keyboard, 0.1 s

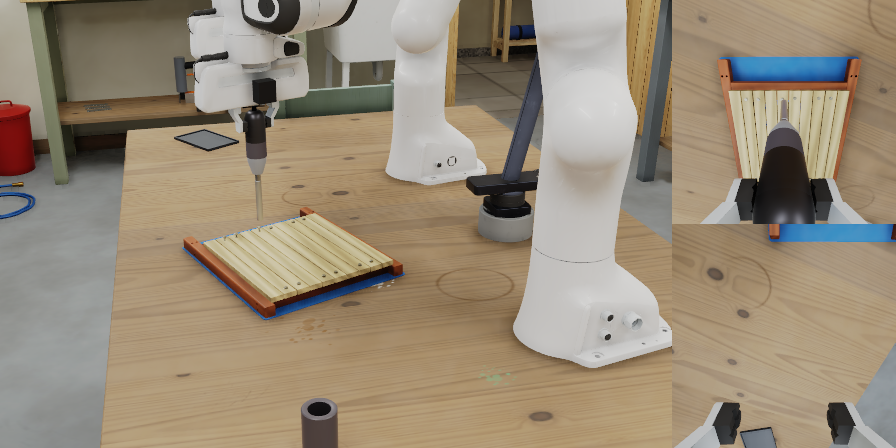R -192 367 1625, 8 99 -13, -84 0 -55, 60. L -145 393 1347, -1 100 0, 84 0 54, 36. Camera 625, -1 40 92, 100 2 0

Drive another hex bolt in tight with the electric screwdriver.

L> x36
